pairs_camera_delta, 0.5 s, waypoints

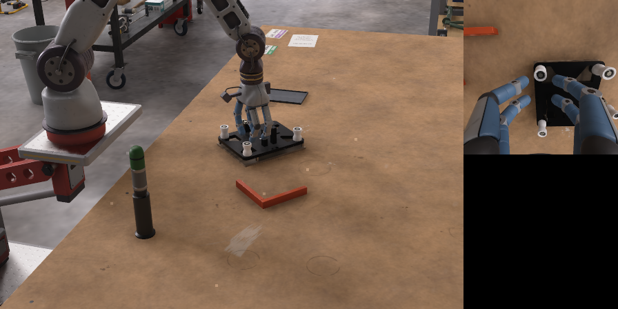R 58 -59 1915, 4 88 46, -49 -39 78, 37, tips 19 -26 146, 18 26 147, -18 26 146, -18 -26 147. Base. Camera 928, -4 -88 -46

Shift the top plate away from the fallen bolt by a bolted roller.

position x=-1 y=+34 z=+19 grip=-1 thumb thumb_x=+0 thumb_y=+0 thumb_z=+0 index index_x=+0 index_y=+0 index_z=+0 middle middle_x=+0 middle_y=+0 middle_z=+0 ring ring_x=+0 ring_y=+0 ring_z=+0 | base forward=+0 left=+0 turn_left=+0.0
